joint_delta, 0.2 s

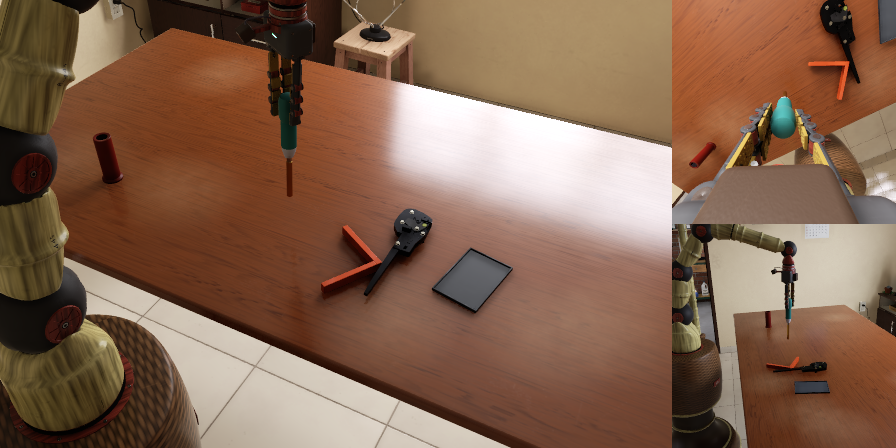R joints -22 8 17 84 2 72 22, 553 226 282, -3 2 -100, 0 -100 -2, 36. Torso joints 80. Base. Camera 56 -720 901, 41 64 -65, 84 -54 0

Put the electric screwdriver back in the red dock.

R447483500512505501551484
